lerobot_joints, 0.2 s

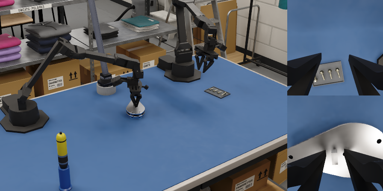R joints 67 37 69 0 74 8, 264 6 41, 0 0 -100, 85 -52 0, 26. L joints 11 -18 124 11 72 -88, 306 382 145, -1 -19 -98, -99 11 -1, 40. Camera 1790 -1032 1016, -73 52 -45, 58 82 1
{"right_j1.pos": 66.8, "right_j2.pos": 37.5, "right_j3.pos": 68.9, "right_j4.pos": 0.0, "right_j5.pos": 73.7, "right_j6.pos": 8.3, "right_grip.pos": 40, "left_j1.pos": 11.4, "left_j2.pos": -17.6, "left_j3.pos": 124.3, "left_j4.pos": 11.1, "left_j5.pos": 72.0, "left_j6.pos": -88.3, "left_grip.pos": 61}

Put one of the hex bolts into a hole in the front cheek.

{"right_j1.pos": 66.8, "right_j2.pos": 37.5, "right_j3.pos": 68.9, "right_j4.pos": 0.0, "right_j5.pos": 73.7, "right_j6.pos": 8.3, "right_grip.pos": 40, "left_j1.pos": 11.0, "left_j2.pos": -17.5, "left_j3.pos": 124.3, "left_j4.pos": 11.1, "left_j5.pos": 71.8, "left_j6.pos": -88.9, "left_grip.pos": 61}
